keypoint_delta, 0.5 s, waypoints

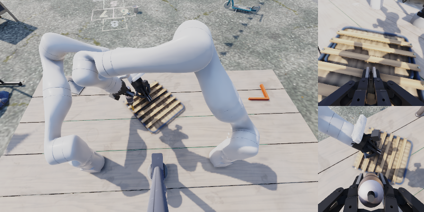R -159 588 438, 20 90 38, 88 0 -47, 38. L -71 763 531, 55 66 -50, -62 -8 -78, 6. Camera 811, 0 85 52, 100 0 0

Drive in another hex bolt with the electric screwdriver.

R500514498509500495492500504 L500505500495501496501502503
